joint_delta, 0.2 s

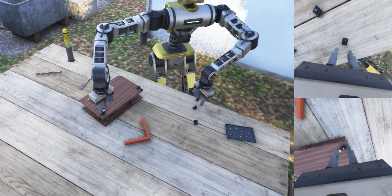R joints 83 79 -91 67 -88 82 137, 404 -586 123, 1 0 -100, 52 -85 1, 26. L joints 89 2 -113 80 -87 67 -2, 424 -41 48, 0 0 -100, -98 -18 0, 30. Torso joints 387. Base. Camera 1151 -653 921, -67 26 -70, 31 95 6

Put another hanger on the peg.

L494491498489498497514500 B500500500
